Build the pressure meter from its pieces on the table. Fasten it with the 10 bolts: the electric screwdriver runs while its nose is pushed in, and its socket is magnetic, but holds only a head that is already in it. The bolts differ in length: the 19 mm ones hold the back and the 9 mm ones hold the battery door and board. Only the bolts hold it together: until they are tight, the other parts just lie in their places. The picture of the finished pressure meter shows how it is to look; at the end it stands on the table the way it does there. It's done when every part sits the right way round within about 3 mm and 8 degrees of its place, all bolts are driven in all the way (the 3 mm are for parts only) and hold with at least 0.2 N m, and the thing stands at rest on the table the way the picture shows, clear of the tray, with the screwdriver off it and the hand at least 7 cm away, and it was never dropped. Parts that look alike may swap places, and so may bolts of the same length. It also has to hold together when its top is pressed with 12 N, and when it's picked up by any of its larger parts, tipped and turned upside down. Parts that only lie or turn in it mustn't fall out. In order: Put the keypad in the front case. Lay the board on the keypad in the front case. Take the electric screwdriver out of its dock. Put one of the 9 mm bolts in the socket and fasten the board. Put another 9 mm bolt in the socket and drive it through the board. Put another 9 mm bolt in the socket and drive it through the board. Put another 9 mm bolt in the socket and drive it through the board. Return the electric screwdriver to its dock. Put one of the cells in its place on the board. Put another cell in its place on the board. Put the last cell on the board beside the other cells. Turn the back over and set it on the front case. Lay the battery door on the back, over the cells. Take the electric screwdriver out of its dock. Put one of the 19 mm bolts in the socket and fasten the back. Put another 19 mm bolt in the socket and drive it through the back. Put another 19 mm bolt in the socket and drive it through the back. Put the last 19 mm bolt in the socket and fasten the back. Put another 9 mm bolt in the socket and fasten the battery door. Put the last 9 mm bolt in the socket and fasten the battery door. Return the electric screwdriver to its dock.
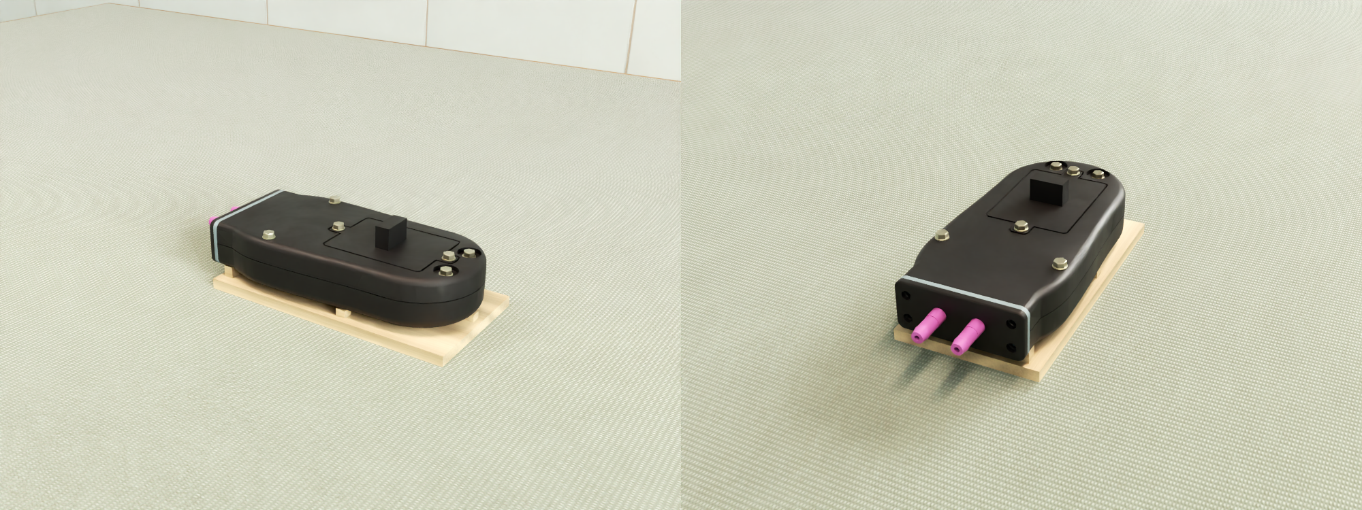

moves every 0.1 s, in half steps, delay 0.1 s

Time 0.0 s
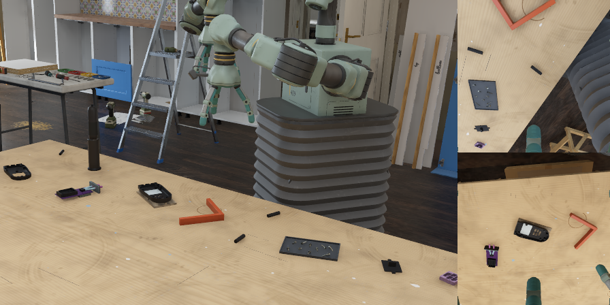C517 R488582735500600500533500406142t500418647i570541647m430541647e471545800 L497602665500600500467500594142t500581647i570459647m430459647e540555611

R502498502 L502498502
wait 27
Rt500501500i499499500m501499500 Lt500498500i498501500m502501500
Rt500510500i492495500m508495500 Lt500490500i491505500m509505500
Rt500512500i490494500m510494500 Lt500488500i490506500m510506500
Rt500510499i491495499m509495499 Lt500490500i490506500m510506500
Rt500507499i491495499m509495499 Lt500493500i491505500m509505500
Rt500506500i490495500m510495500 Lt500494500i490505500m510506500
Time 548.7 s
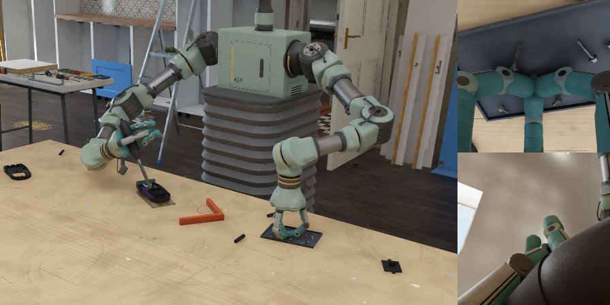C517 R443619682579451462546505589025t500524637i513513656m483509656e413619767 L542675624500600500599500489000t500509630i507496630m494496630e604602655

Rt505510491i503497498m503494499
Rt505510491m505493497
Rt505509492i501496497m507492497
Rt505509492i502497498m504493497
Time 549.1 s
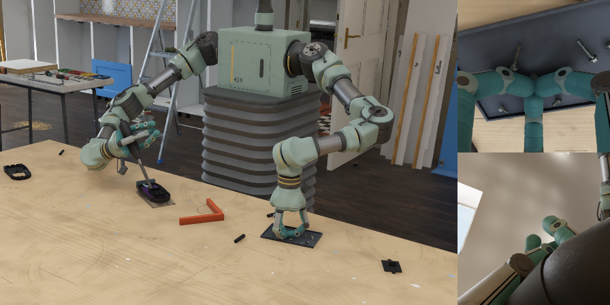C517 R443619682579451462546505589023t500527635i512511654m487507655e413619767 L542675624500600500599500489000t500508631i507496631m494496630e604602655

Rt505509492i504499499m500496499
Rt505508493i503499500
Rt505508493i502499501m498497500
Rt505508493i501499501m498497500
Rt505508493
Rt505508493i500499501m498497500 Li497502498
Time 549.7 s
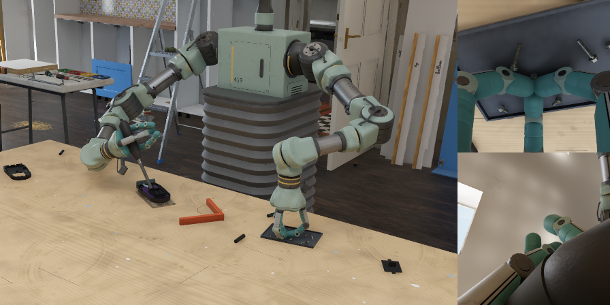C517 R443619682579451462546505589025t500527634i514513654m486507655e413619767 L542675624500600500599500489000t500509631i507496631m494496630e604602655

Rt505508493
Rt505508493i499498501m498497501
Rt505508493 Lt500499500
Rt505508493
Rt505508493 Lm502501499
Rt505508493i498497500m504495498 L500488502
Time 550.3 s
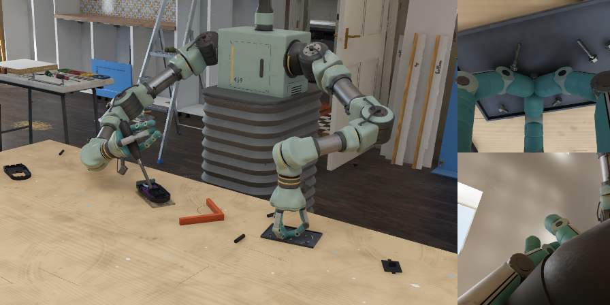C517 R443619682579451462546505589029t500527634i514513655m482509657e413619767 L542675624500600500599500489000t500509631i507496631m494496630e604602655

Rt505508493 L501472504
Rt505508493 L499456504500506502500
Rt505508493 L495446505501516504500
Rt505508493 L487450509501532506500
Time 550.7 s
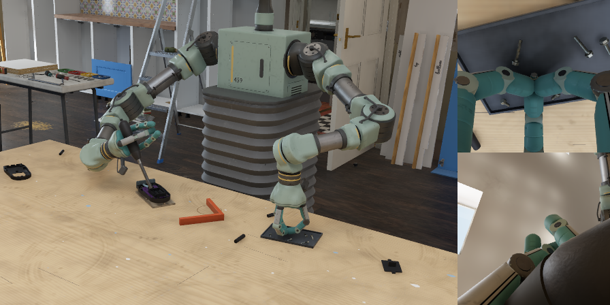C517 R443619682579451462546505589026t500527634i514513656m486507655e413619767 L542671624500600500599500487000t500509631i507496631m494496630e605599655

Rt505508493i498496500 L480462512504552507500
Rt505508493i497496500 L473474518504570511500
Rt505508493 L467482519507584515500
Rt505508493 L465486521507592517500
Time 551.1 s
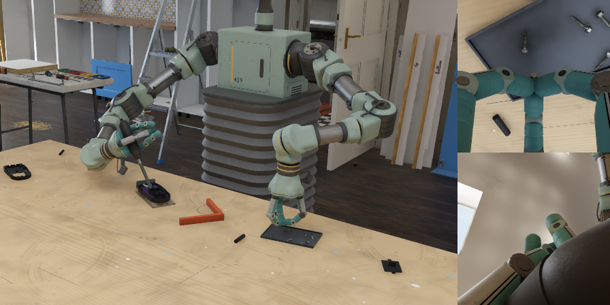C517 R443619682579451462546505589026t500527634i515514656m486507655e413619768 L538666626495600503590506457000t500509631i507496631m494496630e605597654

Rt505508493 L463486519505594517500
Rt505508493i496495499m500498500 L463486521504596520500
Rt505508493 L463486521502596522500
Rt505508493i495494498 L461486522501594524500
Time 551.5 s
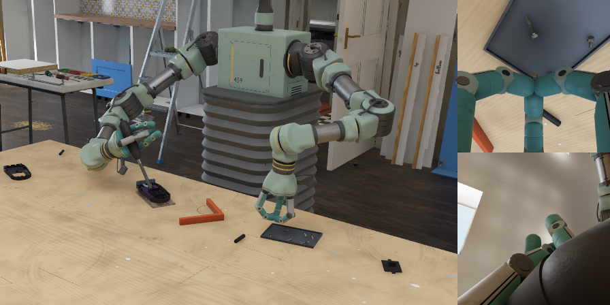C517 R443619682579451462546505589027t500527634i514514656m485509655e413619768 L532664629488599511552516416000t500509631i507496631m494496630e603596653

Rt505508493i494493498m500497500 L464488523499594525500
Rt505508493 L462488524497594527500
Rt505508493i500496499 L463488521495594527500
Rt505508493 L461486522496594529500
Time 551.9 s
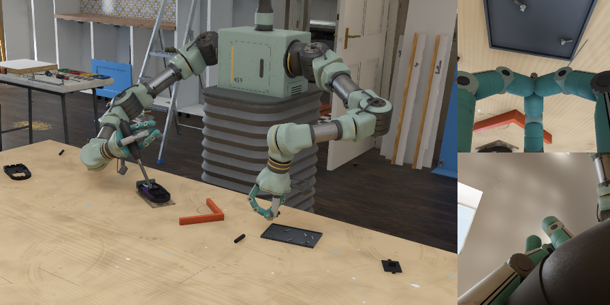C517 R443619682579451462546505589026t500527634i511512655m483509656e413619768 L526663632481597517504518402000t500509631i507496631m494496630e601595652

Rt505508493 L461486522492592530500
Rt505508493 L461486522490592533500t500499500
Rt505508493m501495499 L461486522489592535500
Rt505508493i499496499 L461488522489590537500
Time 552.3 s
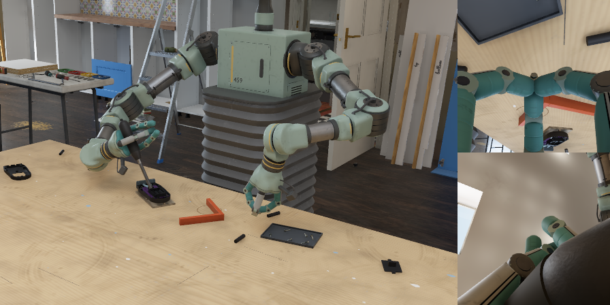C517 R443619682579451462546505589025t500527634i511512655m484509656e413619768 L520661636475594523455510411000t500509631i507496631m493496630e598595651

Rt505508493m501495499 L461488522489590537500i497503497
Rt505508493m501495499 L461488522487590537500
Rt505508493i499496500m501495499 L463488521483588540500
Rt505508493 L461488522482588542500
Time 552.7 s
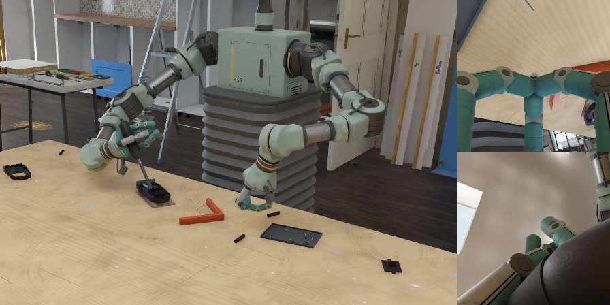C517 R443619682579451462546505589023t500527634i511511654m485508655e413619768 L514660638470591529422495437000t500509631i507496631m494496630e596595650

Rt505508493 L463488521480586545500
Rt505508493i502498500 L463488521480584545500
Rt505508493 L463488521478584545500
R511490502498498502500t505508493i502498501 L463488521479584547500
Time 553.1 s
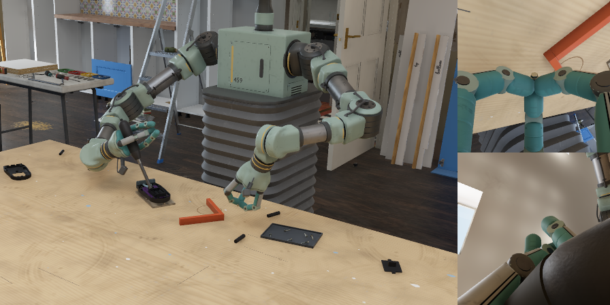C517 R443619682579451462546505589024t500527634i512512655m486507655e413619768 L509658641464587535407470479000t500509631i507496631m494496630e593597650

R526482499499494506500t505508493i500497500 L463488521477582547500
R546472495498488511500t505508493i500497500 L463486521475582550500i496502497
R562462492499484516500t505508493i501497500m499497500e491470475 L461486522474578552500
R571454490498482519500t505508493i500497500 L461486522472578554500
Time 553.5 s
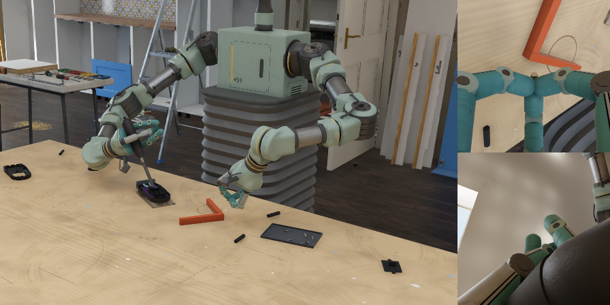C517 R448616681582454466542507591026t500527634i514513656m485508655e413617766 L503657644459582541418448523000t500509631i507496631m494496630e590598650

R577452489498480521500t505508493 L461488522470576555500
R577452489498480521500t505508493i499496500 L461488520470576555500
R577452489498480521500t505508493 L461488522470574555500
R577452489498480519500t505508493i499496499 L461488522468574557500
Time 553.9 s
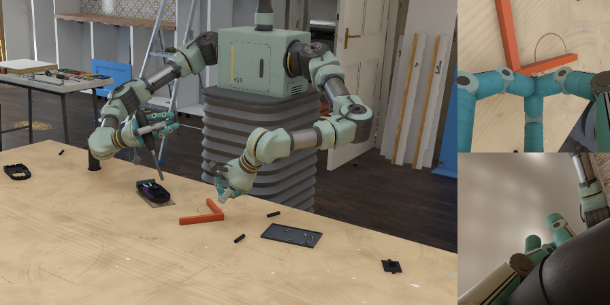C517 R460610679589462475531512594029t500527634i517515657m484508656e412612762 L496655647454576546452435559000t500509631i507496631m494496630e587600650

R575452489498480519500t505508493i496495499 L464490523467572560500
R577452489498480521500t505508493i496495499m501496499e504456450 L466490523463570562500
R577452489498480521500t505508493i497495498 L465490521463568562500
R579452489498480521500t505508493 L460488524463566562500
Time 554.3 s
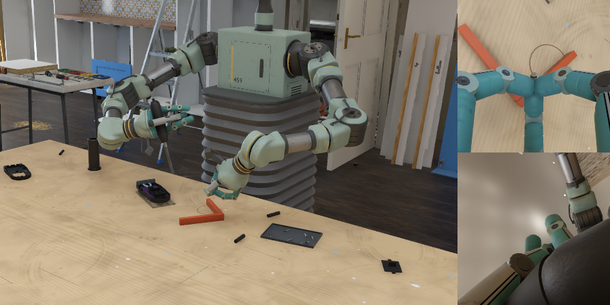C517 R471603677595471486519515597026t500527634i514513656m485508655e412606755 L491654651450570551498440580000t500509631i507496631m494496630e584603650

R579452487498480521500t505508493i500496499m501496500 L453486530465564560500
R571466486498482519500t505508493i500496499 L443484544471552550500
R559482488497486515500t505508493i498495499 L438482557480534534500
R541504492498490511500t505508493i498495498 L439482563489518518500
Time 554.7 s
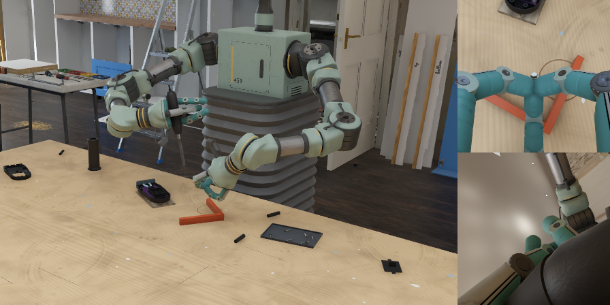C517 R483598675598480495508518598026t500527634i511511654m483509656e415600747 L483652656447564556537459583000t500509631i507496631m494496630e579606651

R527520495t505508493i498495498m505493498 L448484557
R514524497t505508493e517504480 L463488542i496503497
R506518499t505508493i500497500
R502508502t505508493i501498501 L490494512
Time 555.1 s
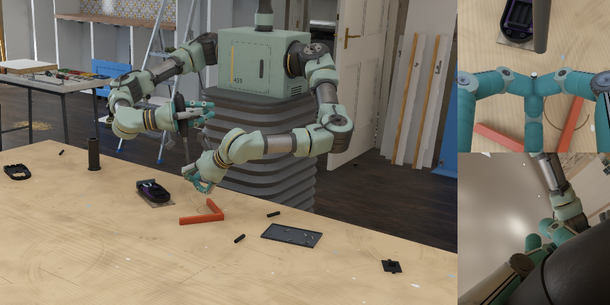C517 R486602674598482498505518598021t500527634i509510653m486507655e417601744 L476650663447563556541461583000t500509631i507496631m493496631e575608651

Rt505508493m501495499
Rt505508493m499496499
Rt505508493
Rt505508493i500497500
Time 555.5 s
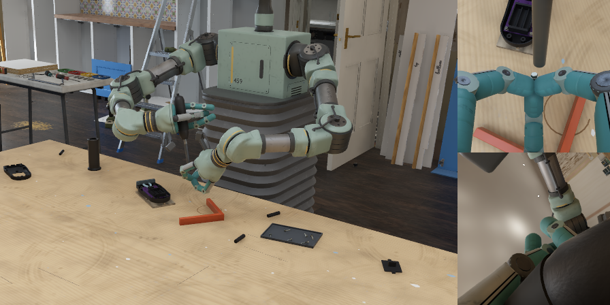C517 R486602674598482498505518598022t500527634i510511654m486507655e417601744 L475650663447563556541461583000t500509631i507496631m493496631e574608651

Rt505508493m499497500
Rt505508493i501498501
Rt505508493i502498501
Rt505508493i502499501m499496499 Lt500499500
Rt505508493i501498500
Rt505508493
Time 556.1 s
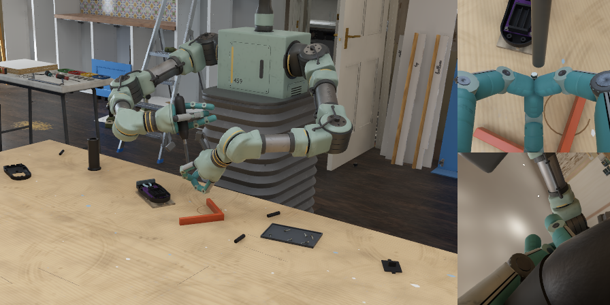C517 R486602674598482498505518598028t500527634i516515657m485507655e417601744 L475650663447563556541461583000t500509631i507496631m493496631e574608651

Rt505508493i496494499m499497500
Rt505508493i495493498
Rt505508493i500496499
Rt505508493i498495498m500497500
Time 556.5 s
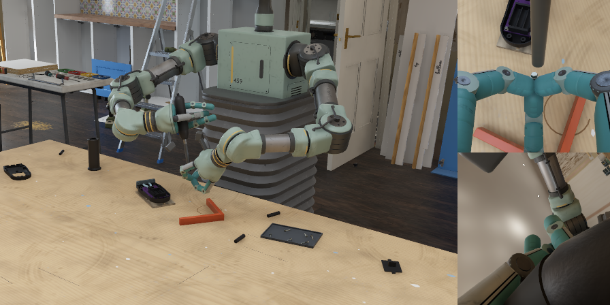C517 R486602674598482498505518598025t500527634i512512655m484508655e417601744 L475650663447563556541461583000t500509631i507496631m493496631e574608651

Rt505508493i502497500m502496499
Rt505508493m501496500
Rt505508493i501497500
Rt505508493i501497500
Rt505508493m502496499
